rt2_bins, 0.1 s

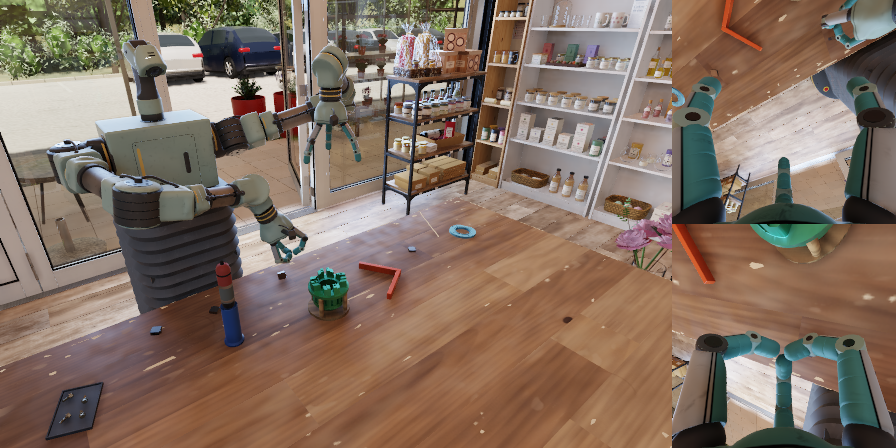R 387 222 851, 11 38 -92, -41 -82 -39, 6, tips 0 -14 127, 8 5 125, -8 4 125. L 349 390 1116, 0 0 -100, 0 -100 0, 142, tips 0 82 147, 71 -41 147, -71 -41 147. Base. Camera 1252 -254 1460, -72 52 -46, 59 81 -1

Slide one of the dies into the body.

0 127 130 121 128 125 134 255 128 125 130 131 130 131 125 130 131 128 128 128 128 128 128 0 128 128 128 128 128 128 128 128 128 128 128 128
